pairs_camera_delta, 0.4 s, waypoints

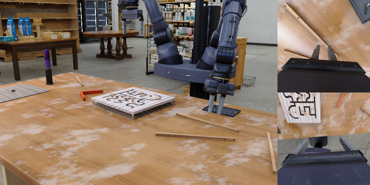R -35 -335 1505, 0 96 27, -77 -17 61, 110. L 308 74 1097, -16 98 10, 99 15 4, 26. Base. Camera 431, 0 -96 -27

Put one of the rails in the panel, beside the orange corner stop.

R: position x=+0 y=+0 z=+0 | L: position x=+8 y=+10 z=-12 rotation rx=+8.0 ry=-22.5 rz=-8.0
